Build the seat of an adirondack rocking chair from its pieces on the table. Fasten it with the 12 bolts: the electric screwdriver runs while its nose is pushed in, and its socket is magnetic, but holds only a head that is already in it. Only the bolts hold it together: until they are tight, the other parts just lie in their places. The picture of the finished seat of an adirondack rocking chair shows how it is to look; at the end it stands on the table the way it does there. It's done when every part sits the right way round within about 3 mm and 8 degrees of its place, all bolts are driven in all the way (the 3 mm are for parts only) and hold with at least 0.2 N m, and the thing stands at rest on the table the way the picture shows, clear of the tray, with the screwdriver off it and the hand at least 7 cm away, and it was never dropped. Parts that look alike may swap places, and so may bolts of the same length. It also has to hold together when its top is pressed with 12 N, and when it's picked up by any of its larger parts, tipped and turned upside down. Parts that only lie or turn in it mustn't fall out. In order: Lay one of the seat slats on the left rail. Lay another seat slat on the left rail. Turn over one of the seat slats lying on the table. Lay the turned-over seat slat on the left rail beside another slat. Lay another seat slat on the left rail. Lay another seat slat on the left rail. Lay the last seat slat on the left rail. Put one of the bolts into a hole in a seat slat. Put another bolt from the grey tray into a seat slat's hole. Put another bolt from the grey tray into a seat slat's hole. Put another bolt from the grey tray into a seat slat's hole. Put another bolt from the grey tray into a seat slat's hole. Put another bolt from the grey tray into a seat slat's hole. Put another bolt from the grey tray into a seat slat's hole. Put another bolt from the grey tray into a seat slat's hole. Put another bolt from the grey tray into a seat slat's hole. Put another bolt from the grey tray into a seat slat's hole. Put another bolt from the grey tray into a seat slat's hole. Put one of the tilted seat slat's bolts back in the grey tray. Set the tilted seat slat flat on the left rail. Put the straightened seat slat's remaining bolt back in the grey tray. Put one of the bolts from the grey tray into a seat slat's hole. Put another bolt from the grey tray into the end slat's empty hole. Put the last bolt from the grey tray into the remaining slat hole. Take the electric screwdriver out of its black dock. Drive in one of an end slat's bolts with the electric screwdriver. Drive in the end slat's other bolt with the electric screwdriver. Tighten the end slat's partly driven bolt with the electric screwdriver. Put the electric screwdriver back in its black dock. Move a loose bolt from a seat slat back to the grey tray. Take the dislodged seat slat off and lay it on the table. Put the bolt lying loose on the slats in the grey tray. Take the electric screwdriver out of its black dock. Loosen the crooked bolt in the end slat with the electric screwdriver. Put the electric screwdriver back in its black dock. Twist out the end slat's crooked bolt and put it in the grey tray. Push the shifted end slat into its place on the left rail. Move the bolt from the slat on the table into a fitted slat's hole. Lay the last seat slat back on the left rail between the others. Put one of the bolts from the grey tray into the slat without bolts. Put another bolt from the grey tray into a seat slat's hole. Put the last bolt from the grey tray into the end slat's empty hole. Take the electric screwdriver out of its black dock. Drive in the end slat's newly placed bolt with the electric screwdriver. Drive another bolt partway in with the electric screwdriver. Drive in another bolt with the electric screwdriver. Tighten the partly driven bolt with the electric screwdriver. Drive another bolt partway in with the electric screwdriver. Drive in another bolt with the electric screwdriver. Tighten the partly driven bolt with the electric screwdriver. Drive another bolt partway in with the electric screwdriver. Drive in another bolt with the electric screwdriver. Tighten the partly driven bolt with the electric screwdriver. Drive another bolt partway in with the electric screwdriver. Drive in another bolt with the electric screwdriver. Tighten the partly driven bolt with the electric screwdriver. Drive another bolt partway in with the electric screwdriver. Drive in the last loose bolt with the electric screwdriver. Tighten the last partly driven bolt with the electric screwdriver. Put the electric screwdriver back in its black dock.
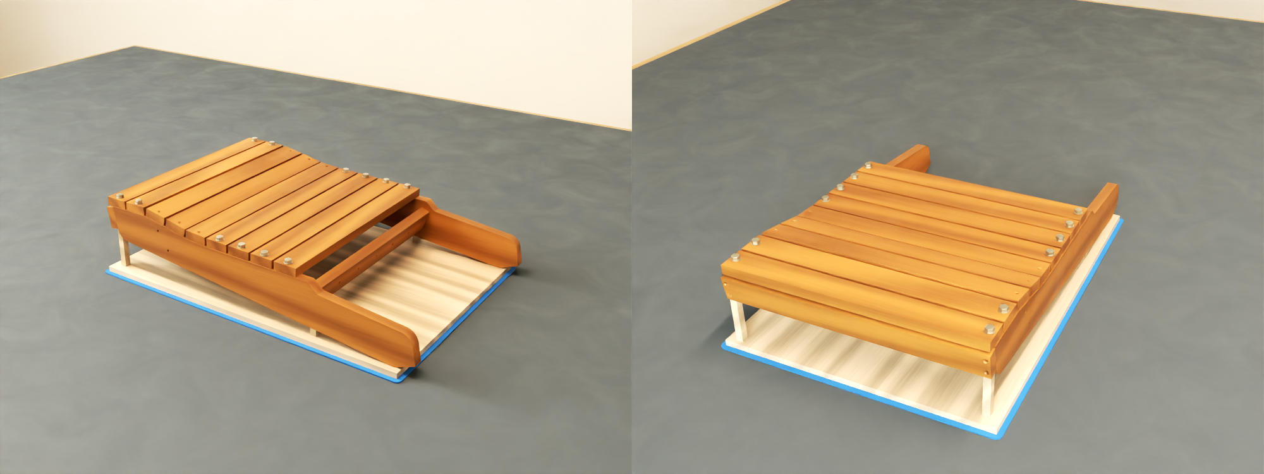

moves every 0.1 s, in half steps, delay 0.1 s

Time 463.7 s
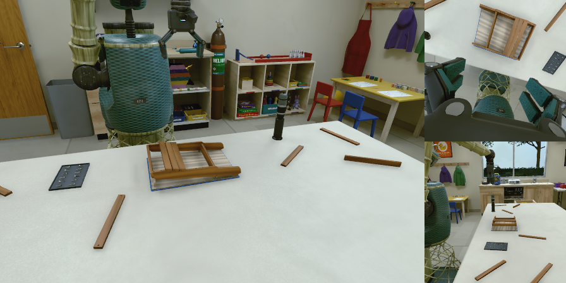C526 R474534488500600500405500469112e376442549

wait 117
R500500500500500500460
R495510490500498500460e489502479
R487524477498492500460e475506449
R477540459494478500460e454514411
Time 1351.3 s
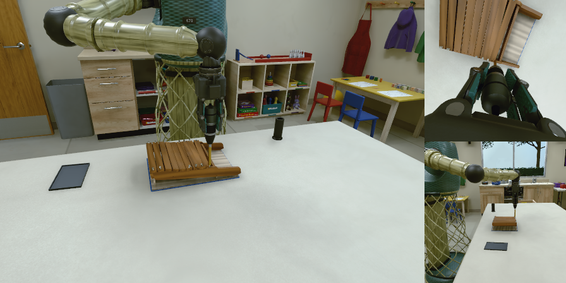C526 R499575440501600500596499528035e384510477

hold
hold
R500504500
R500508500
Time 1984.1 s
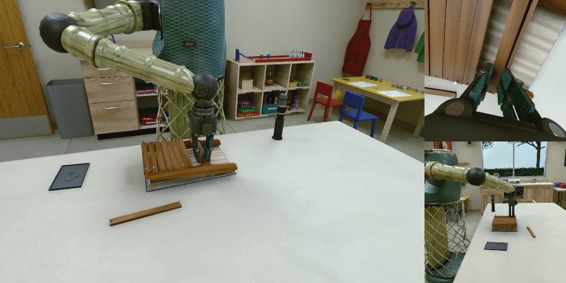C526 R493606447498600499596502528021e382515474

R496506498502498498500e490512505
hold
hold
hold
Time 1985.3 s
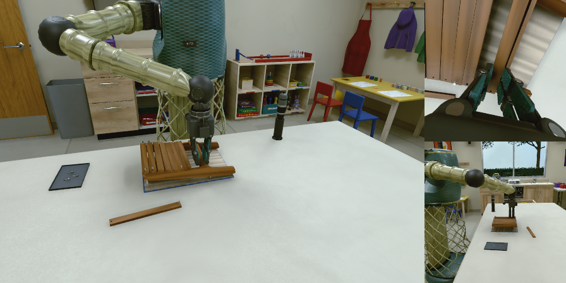C526 R491608447500600501596500529020e379517475

hold
hold
hold
hold
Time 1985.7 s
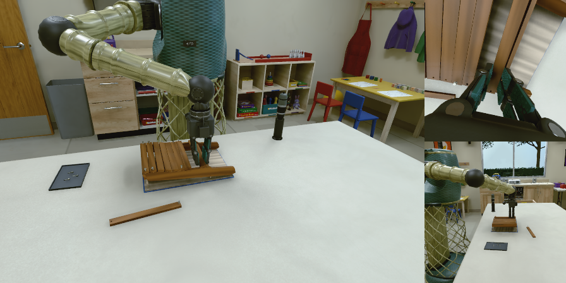C526 R491608447500600501596500529020e379517475

hold
hold
hold
hold
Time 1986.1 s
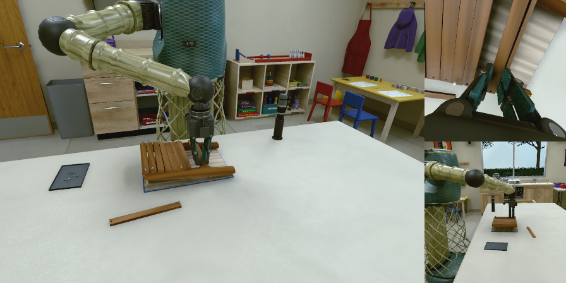C526 R491608447500600501596500529020e379517475

hold
hold
hold
hold
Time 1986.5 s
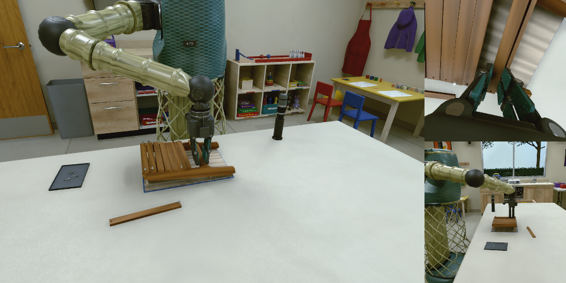C526 R491608447500600501596500529020e379517475

hold
hold
hold
hold
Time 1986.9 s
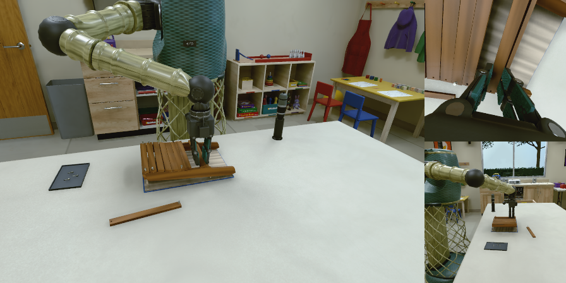C526 R491608447500600501596500529020e379517475

hold
hold
hold
hold
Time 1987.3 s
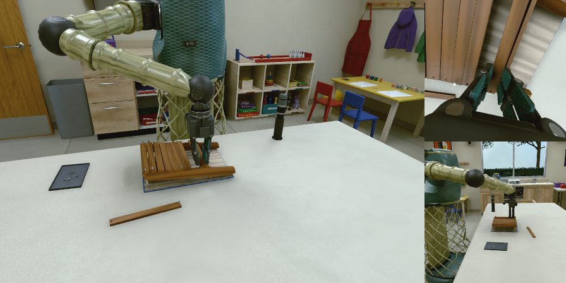C526 R491608447500600501596500529020e379517475

hold
hold
hold
hold
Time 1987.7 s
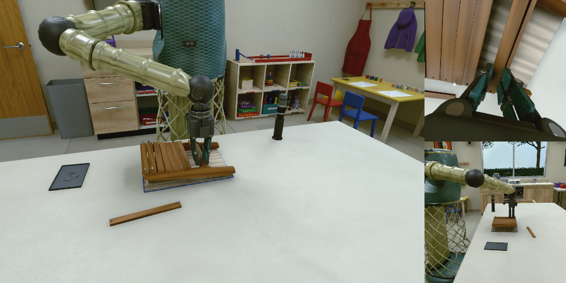C526 R491608447500600501596500529020e379517475

hold
hold
hold
hold
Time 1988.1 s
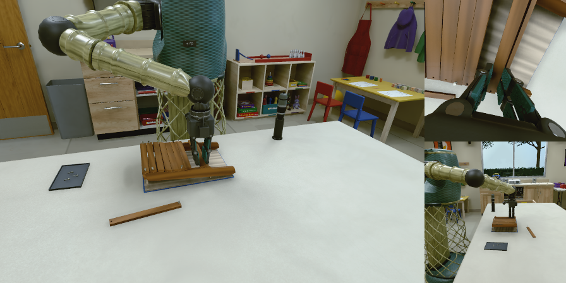C526 R491608447500600501596500529020e379517475

hold
hold
hold
hold
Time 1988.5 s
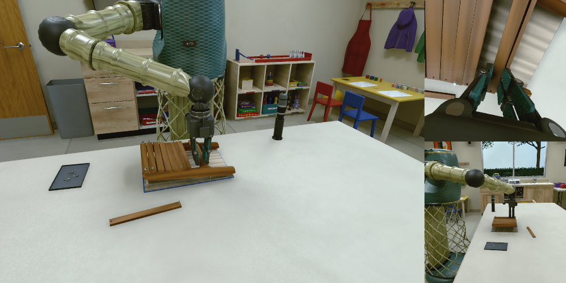C526 R491608447500600501596500529020e379517475

hold
hold
hold
hold
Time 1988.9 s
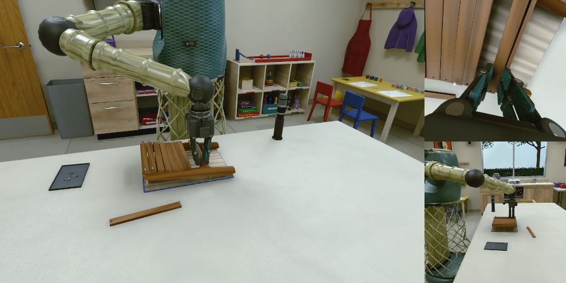C526 R491608447500600501596500529020e379517475

hold
hold
hold
hold
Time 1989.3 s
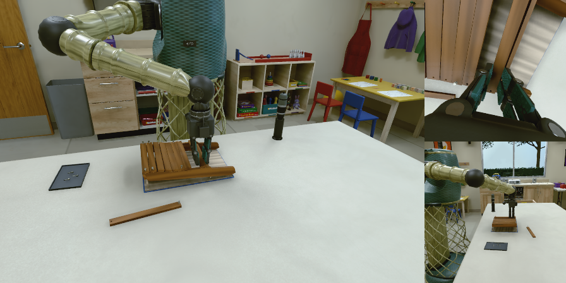C526 R492608447500600501596500529020e379517475

hold
hold
hold
hold
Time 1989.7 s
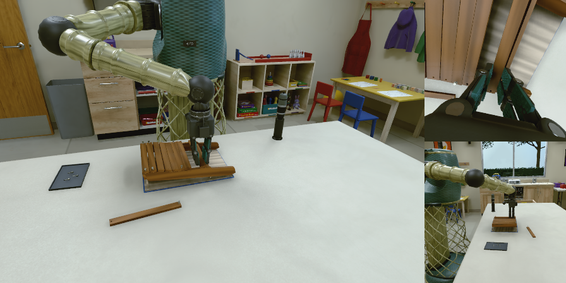C526 R492608447500600500596500529020e379517475

hold
hold
hold
hold
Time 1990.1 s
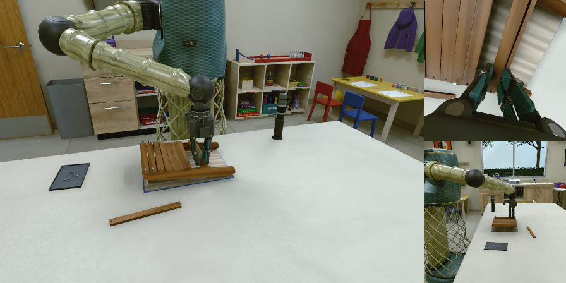C526 R492608447500600501596500529020e379517475

hold
hold
hold
hold
